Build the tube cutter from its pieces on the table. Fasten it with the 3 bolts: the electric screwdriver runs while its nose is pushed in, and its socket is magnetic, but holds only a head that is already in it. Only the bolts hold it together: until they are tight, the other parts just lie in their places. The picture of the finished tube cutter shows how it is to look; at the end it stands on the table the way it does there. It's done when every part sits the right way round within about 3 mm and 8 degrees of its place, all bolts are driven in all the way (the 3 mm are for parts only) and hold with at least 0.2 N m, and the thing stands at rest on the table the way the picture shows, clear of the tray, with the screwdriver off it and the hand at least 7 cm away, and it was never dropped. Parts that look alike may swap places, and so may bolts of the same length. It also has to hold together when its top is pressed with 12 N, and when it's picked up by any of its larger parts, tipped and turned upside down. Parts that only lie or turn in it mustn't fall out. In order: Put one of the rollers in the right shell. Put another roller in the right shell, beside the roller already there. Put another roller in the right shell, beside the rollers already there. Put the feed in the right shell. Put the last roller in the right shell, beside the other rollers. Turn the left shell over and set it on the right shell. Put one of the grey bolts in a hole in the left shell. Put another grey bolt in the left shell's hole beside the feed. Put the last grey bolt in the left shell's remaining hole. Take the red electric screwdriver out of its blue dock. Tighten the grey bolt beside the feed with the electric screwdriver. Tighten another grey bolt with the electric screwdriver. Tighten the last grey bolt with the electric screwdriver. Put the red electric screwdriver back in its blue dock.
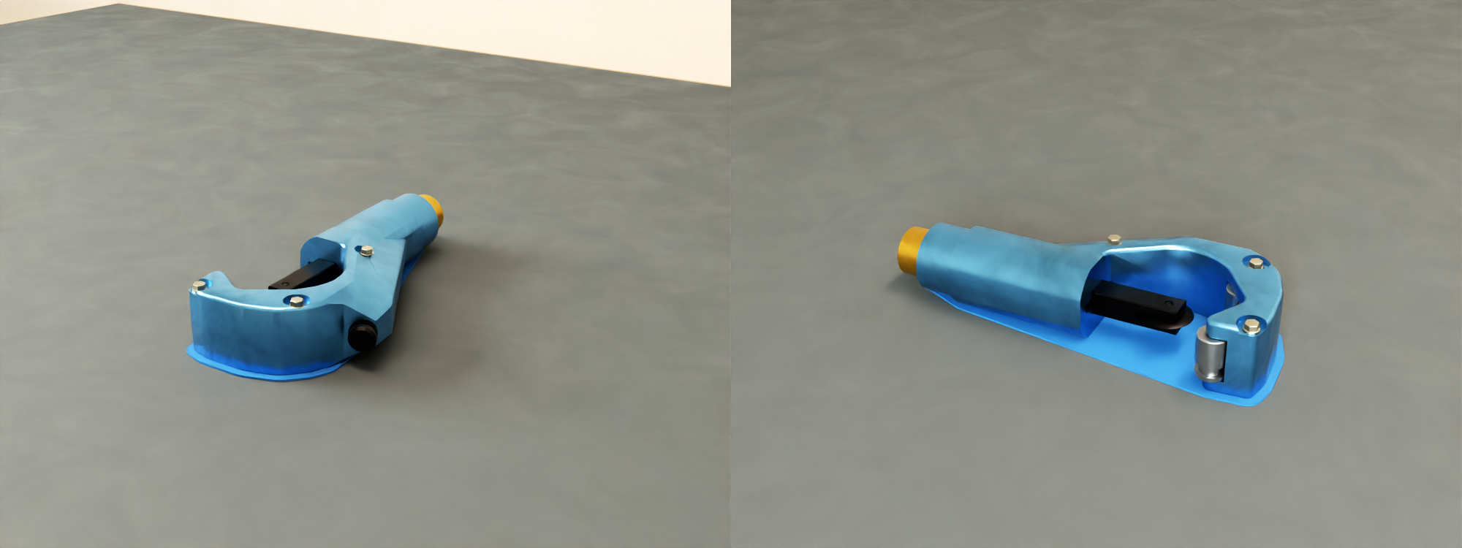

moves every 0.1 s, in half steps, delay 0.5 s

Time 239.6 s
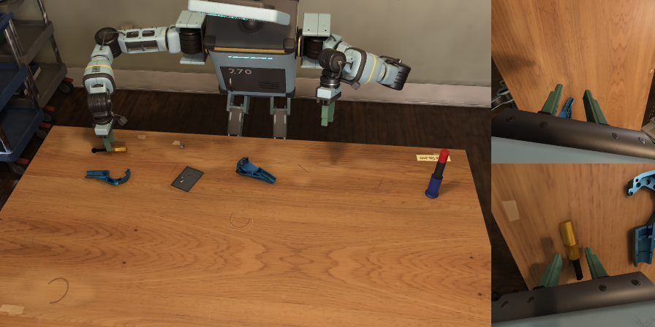C544 R355844635501600500496500400044e354771710 L562787593496594465452468418040e627771641

R500514500
hold
hold
R500500500500500500460
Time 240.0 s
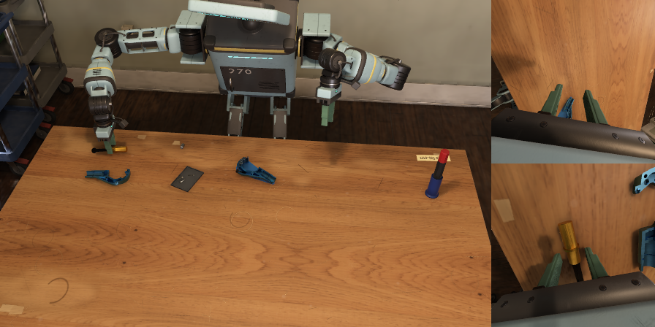C544 R355849635500600499496499400044e354771709 L562787593496594465452468418040e627771641

R500500500500500500460
R500500500500500500460
R502500500500500500471
hold
hold
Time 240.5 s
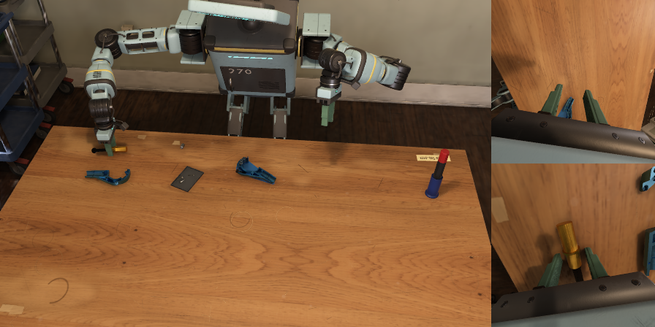C544 R355851635500600499496499400044e354771709 L562787593496594465452468418040e627771641

hold
R500500500
hold
hold
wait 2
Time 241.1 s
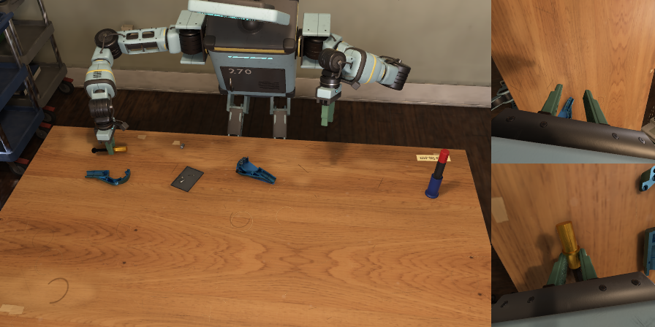C544 R355851635500600499496499400024e354771709 L562787593496594465452468418040e627771641

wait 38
L500500500500500500540
R500494500 L492500502500504500540
R500488500 L482500504500510500540
R506474499500504498500 L467502507500522500537
R512460498499506494500 L449506510498534500500
R531452494500512488500 L431508514496548501500
R557452490502520479500 L416508519494562501500
R579458486503526473500 L412510520490570502500e472510473
R589464484504530469500 L414510518486570503500
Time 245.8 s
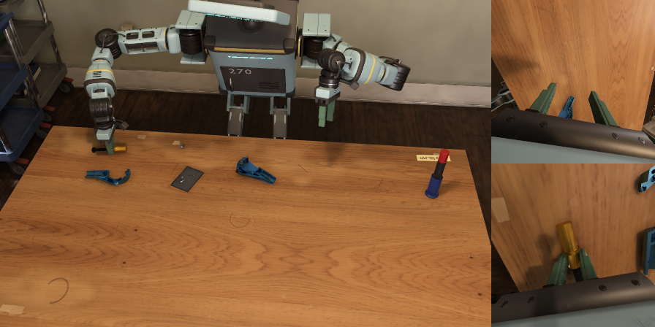C544 R355850635500600499496499400024e354771709 L560787594495594466449468420070e626771640

R596464482507534466500 L416508519484570503500
R596466482511536463500 L420508518482570504500
R598466482512538461500 L422510516478568504500
R599464484514538458500 L422506516475568505500
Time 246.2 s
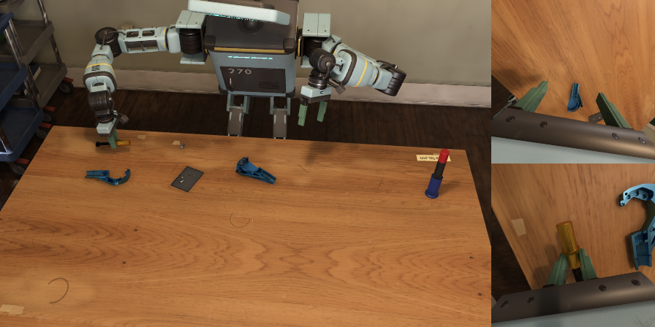C544 R362840634510600499486500401024e354770710 L546789597482593467425466444092e621773634

R597464484518536458500e502494481 L422506518471566506500e472520483
R596464482522534457500 L422508518469564508500
R596462482524534458500 L424508516467564509500
R597466484526532458500 L423508514465562509500
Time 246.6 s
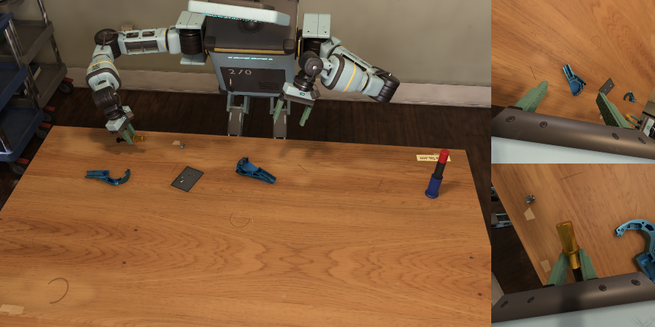C544 R382833630534594499463512408024e354771707 L527791601464589471408461495092e614777629

R599466484528528458500 L421506514461560510500
R599466484530526457500e505500464 L420508516457558511500
R595466485531522461500 L418508517455556511500
R592466483529520463500 L416510519454554514500e456524484
